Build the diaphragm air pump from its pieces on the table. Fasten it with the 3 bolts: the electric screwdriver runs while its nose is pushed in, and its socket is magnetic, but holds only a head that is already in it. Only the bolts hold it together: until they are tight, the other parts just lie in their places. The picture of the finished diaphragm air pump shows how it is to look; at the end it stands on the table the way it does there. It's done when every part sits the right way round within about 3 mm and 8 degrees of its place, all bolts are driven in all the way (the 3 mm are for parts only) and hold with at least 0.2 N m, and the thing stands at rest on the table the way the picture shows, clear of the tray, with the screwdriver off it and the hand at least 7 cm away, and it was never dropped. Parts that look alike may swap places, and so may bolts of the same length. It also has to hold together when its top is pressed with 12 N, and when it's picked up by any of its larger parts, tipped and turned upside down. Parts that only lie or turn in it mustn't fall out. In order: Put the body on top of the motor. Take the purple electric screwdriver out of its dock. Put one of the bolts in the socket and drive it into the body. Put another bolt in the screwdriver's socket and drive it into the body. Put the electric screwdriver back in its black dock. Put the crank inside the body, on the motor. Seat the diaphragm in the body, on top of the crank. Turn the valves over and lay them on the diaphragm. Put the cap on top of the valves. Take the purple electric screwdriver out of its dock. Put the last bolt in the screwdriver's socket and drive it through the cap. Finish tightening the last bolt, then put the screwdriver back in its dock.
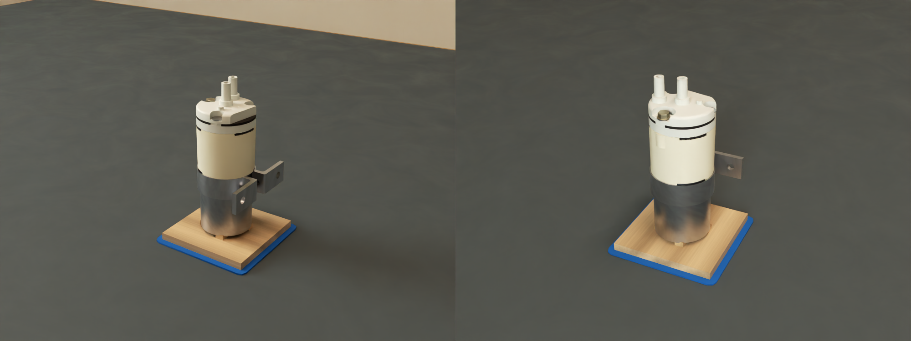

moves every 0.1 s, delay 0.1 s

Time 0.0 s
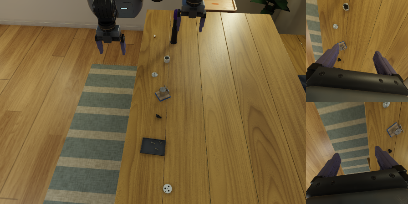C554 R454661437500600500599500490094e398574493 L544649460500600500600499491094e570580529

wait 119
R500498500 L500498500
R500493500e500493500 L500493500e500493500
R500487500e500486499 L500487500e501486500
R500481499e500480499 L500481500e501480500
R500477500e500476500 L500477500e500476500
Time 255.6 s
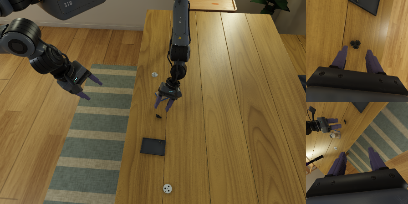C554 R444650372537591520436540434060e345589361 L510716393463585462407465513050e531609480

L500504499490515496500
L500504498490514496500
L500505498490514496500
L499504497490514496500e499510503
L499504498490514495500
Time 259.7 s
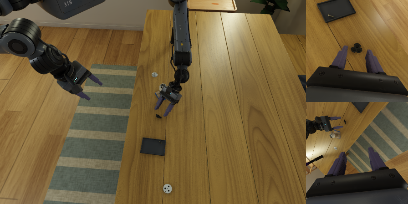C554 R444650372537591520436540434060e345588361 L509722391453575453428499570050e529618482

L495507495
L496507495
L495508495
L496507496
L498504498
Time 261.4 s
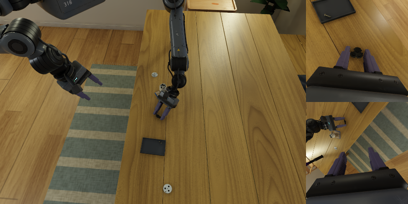C554 R444650372537591520436540434060e345588361 L506727388453575453428499570038e525623479

hold
L500500500500500500496
hold
L500500500500500500496
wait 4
L500497500
L500486501
L501474501e513483509
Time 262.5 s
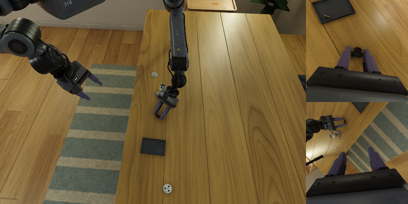C554 R444650372537591520436540434060e345588361 L506725388453575453428499570035e525622479

L501468500
L499467500
L498467500
L499469499
L499481499
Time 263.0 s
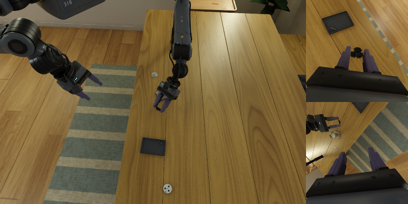C554 R444650372537591520436540434060e345588361 L506708388454575453428499570035e532611484

hold
hold
hold
L500500500
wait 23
B500503497
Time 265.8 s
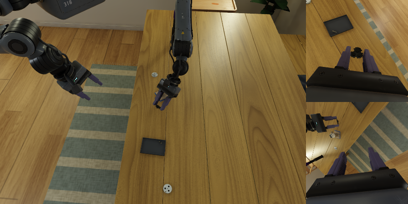C554 R444650372537591520436540434060e345588361 L505705388453575453428499570035e534608485

B500510489
B500521477
B500531466
B500540456
B501548447
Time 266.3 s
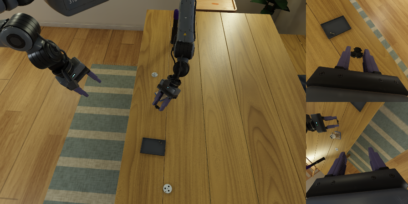C554 R442650376538591517431540440060e342588371 L504705388450575457434499575035e539608482

B501555439
B502560434
B502564430
B502566428
B502566427
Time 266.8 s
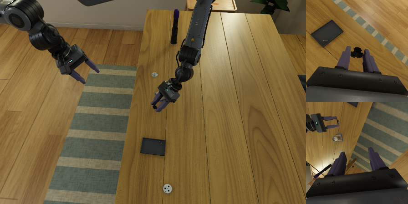C554 R438650392541591507418540459060e340588410 L502705387441575471455499589035e557608471

B503564428
B503561431
B502557437
B501552443
B500544451
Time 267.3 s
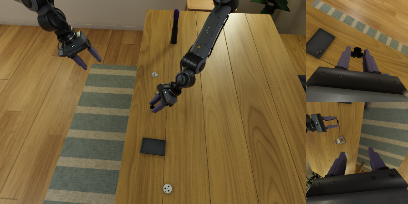C554 R438650408542591496410540482060e349588452 L498705387435575488480499598035e574608453

B500535461
B500526471
B500516482
B500506493
hold
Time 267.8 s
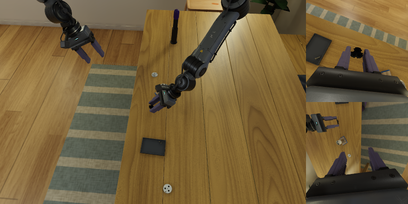C554 R440650415541591491409540492060e357588472 L497705388434575495492499600035e581608442

hold
hold
hold
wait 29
R501501500 L500499501500501499500
R507506502497496497500 L503497507498504496500
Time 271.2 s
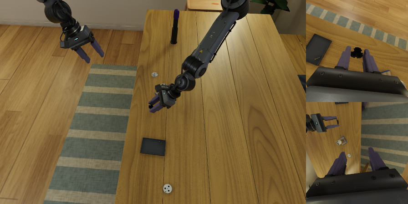C554 R440650415541591491409540492060e358588472 L497705388434575495491499600035e581608442

R515513504493491494500 L506493515495507492500
R522523507489487492500 L509489523492512488500
R527529508485484490500 L511486528491516484500e505469500
R530532509483484488500e494519511 L513484530491518482500
R532532509482484488500 L513484530492519482500e495466499
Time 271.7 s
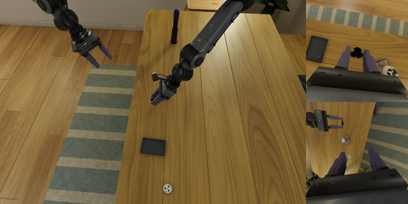C554 R449660418553584486417547469060e355595476 L500700397448585496510511599035e583596442

R533531508480485489500 L512482528493520483500e494473499
R534534511480485489500 L514486533495520482500
R532531509478486489500 L513483530496521482500
R530532508478488490500 L514485528497521482500
R531531509477489490500 L513485528499520483500
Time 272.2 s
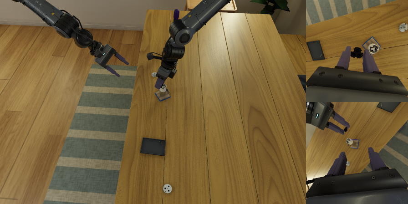C554 R467677423574564477442542430060e356606476 L508691414478597499550513586035e579579441

R532531509477489491500 L511487526500519485500
R531532509476491491500 L508497519500514489500
R532532509475492491500 L504509511501508493500
R532532509475493492500 L501519506501504497500
R531529507476494492500 L499524502
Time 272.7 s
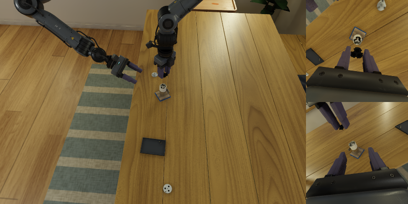C554 R484695428587539471463514408060e365625472 L514688425501600500574499567035e567570441

R525524507480496493500 L499521501
R518518507485498495500 L499515501
R509509504492499498500 L498508500
R503503501
R500500499
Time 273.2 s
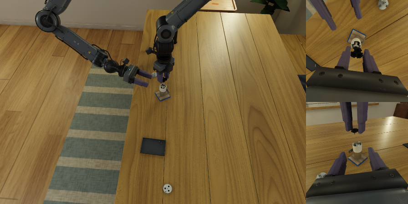C554 R496706432593519468470487406060e378642471 L513698426502600501575498566035e565576439

hold
R500498500 L500498500
hold
hold
hold
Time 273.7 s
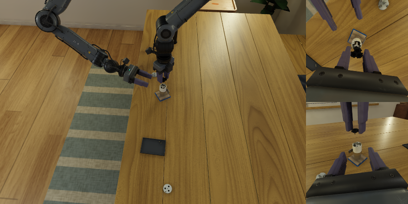C554 R496706431593519468470487406060e377641471 L513697426502600500575499566035e565576439

hold
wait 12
L501505500500499499500
L501511499500497499500
L500510499500497499500
L500504500
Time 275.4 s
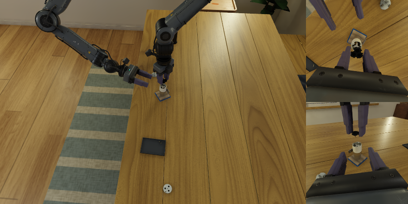C554 R496706432593520468470487406060e377641471 L513700426503600501573498568035e564578438

hold
L501500500
hold
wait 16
R500502500 L500502500
R500508500e500509500 L500508500e503510500
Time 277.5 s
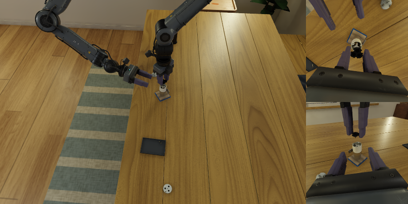C554 R496706431593519468470487406060e377641471 L513701426503600501573497569035e564579438

R500515500e500516500 L500515500
R500518501e500519500 L500518501
R500515500 L500515500
R500509500e500510500 L500509500
hold
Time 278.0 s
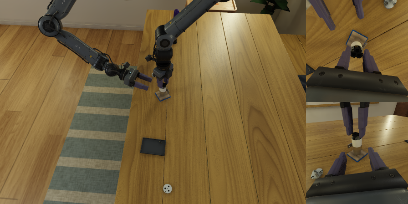C554 R496713432593520468470487406060e378648471 L513708426503600501573497569035e564587438

L500500500
hold
hold
hold
hold
B499501498
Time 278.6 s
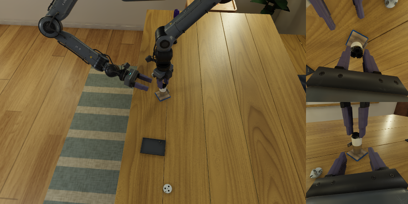C554 R496714432593519468470487406060e377650471 L513709426503600501573497569035e564587438

B499502496
hold
hold
hold
hold
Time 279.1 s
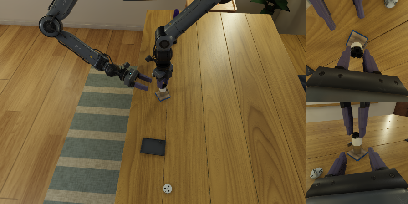C554 R496714432592519467469487406060e378650472 L513709426503600501573497568035e564587438

hold
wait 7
B501499502
B501498503
hold
hold
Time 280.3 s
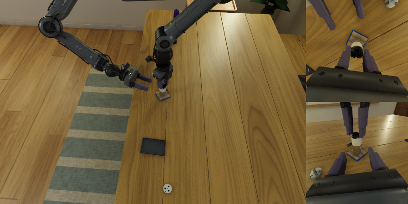C554 R496714431593519467470487406060e377650471 L513709426503600501573497568035e564587438

hold
hold
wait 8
R500502500 L500502500
R500504500 L500504500
hold
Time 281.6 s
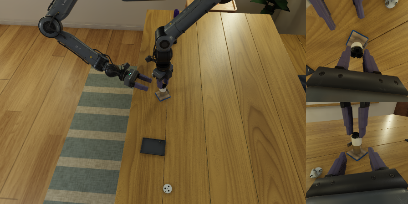C554 R496714431593520467470487406060e377650471 L513709426503600501573497568035e564588438

hold
hold
hold
hold
hold
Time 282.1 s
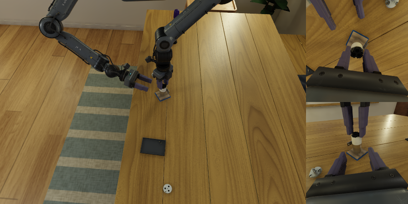C554 R496715432593519467470487406060e378650472 L513709426503600501573497568035e564588438

B500501499
B499503495
B498505492
hold
hold
hold
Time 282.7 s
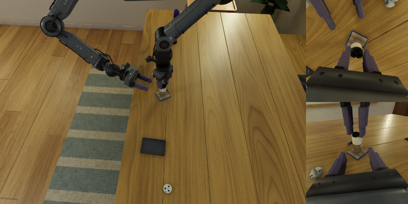C554 R496715432592519466468487406060e378650474 L513709426503600501574497567035e564588437

hold
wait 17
L500500500500500500514
L500500500500500500508
hold
hold
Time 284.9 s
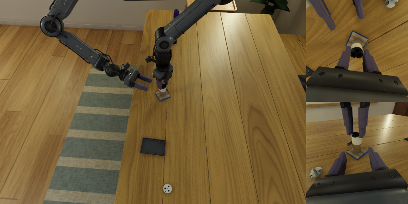C554 R496715432592519466468487406060e378650474 L513710426503600501574497567035e564588437

hold
hold
hold
L500497500
L500493500
L500493500
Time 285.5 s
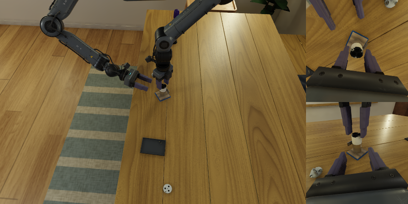C554 R496715432592519466468487406060e378650474 L513709426503600501574497567043e564588437

hold
hold
hold
Le506507500
hold
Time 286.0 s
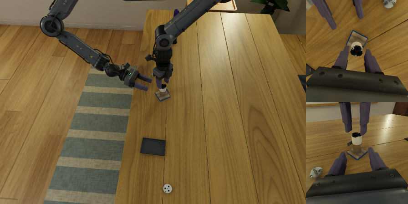C554 R496715432592519466468487406060e378650474 L513707426503600500574497567043e564587438

hold
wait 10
L500500500500500500463
hold
hold
hold
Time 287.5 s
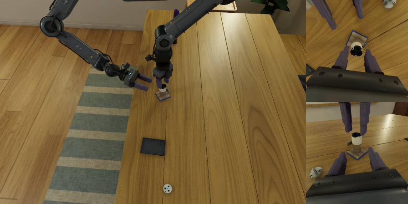C554 R496715432592519466468487406060e378650474 L513707426503600501574497567043e566588437

hold
hold
hold
hold
L500501499
L501503499500500501500
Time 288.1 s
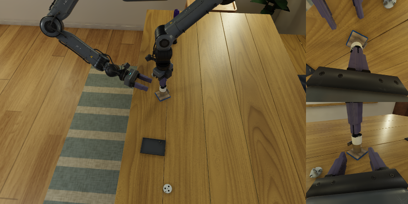C554 R496715432592519466468487406060e378650474 L513707426503600501574497567002e566588437

L501504499500500502500
L502505499
L501506499
L500506499500502501500
L499505500500505501500
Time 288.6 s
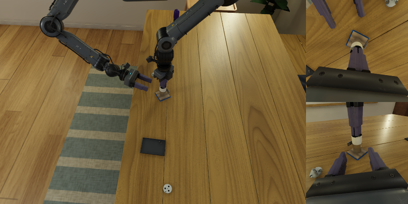C554 R496715432592519466468487406060e378650474 L514710425501600501574499567002e567590437

L499506500500508500500
L499506500500507500500
L499506500500499500500
L499506500500491500500
L499506500500486501500
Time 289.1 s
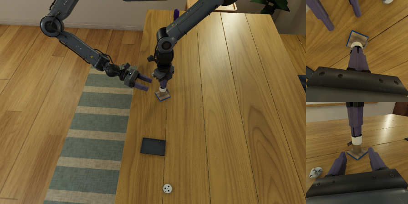C554 R496715432592519466468487406060e378650474 L514710425502600501578498562002e566590437

L500506500500487501500
L500506501500496501500
L500505501500504500500
L500503501500510500500
L500498501500510501500
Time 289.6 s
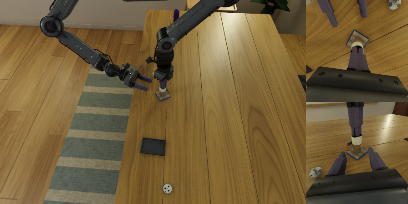C554 R496715432592519466468487406060e378650474 L514710425501600501570499571002e567591437

L500488501
L500481500500499500500
L500482499500497500500
L500488500500497500500
L500494500
